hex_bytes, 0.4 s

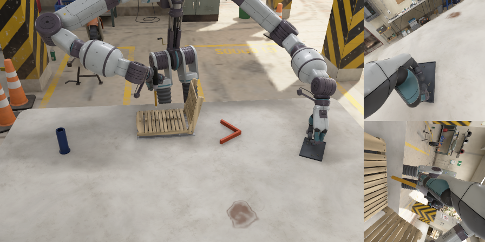R -66 783 1562, 84 43 33, -42 14 90, 0, tips 86 117 98, 31 58 100, 7 49 87. L 586 943 1291, -11 99 7, -3 -7 100, 2, tips 24 -42 133, 27 -74 135, 9 -55 93. Base. Camera 966, 0 54 84, 100 0 0

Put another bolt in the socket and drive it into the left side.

86680684E800800800FFF800800800800800800800800800800800800800800800FC1800800800800800800800800800800800800
